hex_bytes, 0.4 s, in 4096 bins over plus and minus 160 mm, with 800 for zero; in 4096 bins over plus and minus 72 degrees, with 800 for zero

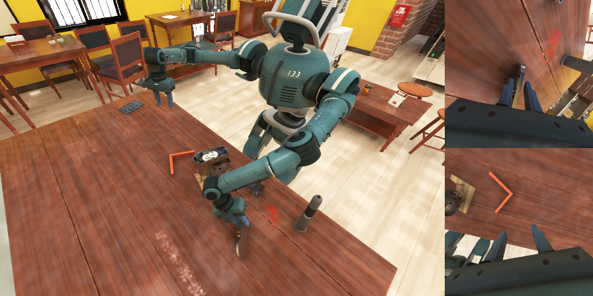R -259 489 791, 0 100 0, -94 0 33, 50. L 80 718 336, 52 84 -17, 82 -55 -16, 22. Base. Camera 766, 0 70 72, 100 -1 0

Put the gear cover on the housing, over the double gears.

8008008008008008008B27FF801836800800800FFF800800800
